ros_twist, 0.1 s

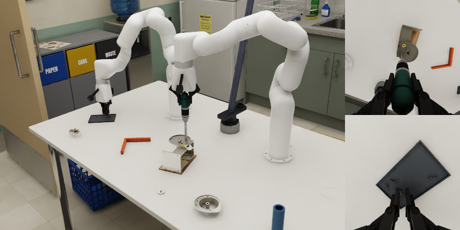R 345 -620 52, 13 16 -98, 7 -99 -15, 10. L 354 36 296, 1 0 -100, 55 -83 1, 33. Camera 1446 1161 953, -61 -67 -42, -73 69 -5

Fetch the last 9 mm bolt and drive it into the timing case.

right_twist: {linear: {x: 0.000, y: 0.000, z: 0.000}, angular: {x: 0.00, y: 0.00, z: 0.00}}
right_gripper: {position: 0.010}
left_twist: {linear: {x: 0.000, y: -0.008, z: 0.002}, angular: {x: -0.01, y: 0.00, z: 0.14}}
left_gripper: {position: 0.000}
